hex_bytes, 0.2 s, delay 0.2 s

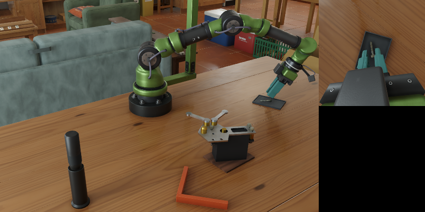R 444 601 1283, -47 88 6, 12 0 99, 17. Camera 647, 0 46 89, 100 0 0

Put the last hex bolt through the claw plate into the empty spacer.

7E17FF839800800800D13
